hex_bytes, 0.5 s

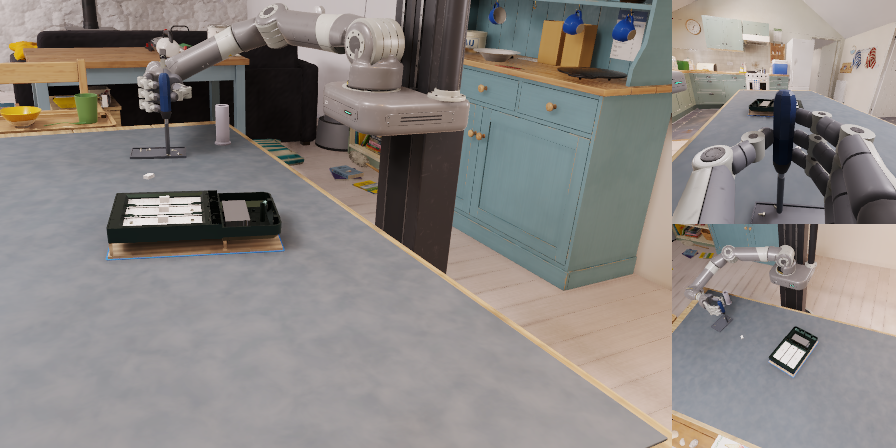R -440 326 1661, 27 3 -96, -96 1 -27, 21, tips 0 -24 175, 30 20 178, 0 20 178, -30 20 178. Base. Camera 490, 2 37 93, 100 -5 0

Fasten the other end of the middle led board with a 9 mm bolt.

7F17EB7637EE7F97EFF5C800800800800800800800800800800800800800800800
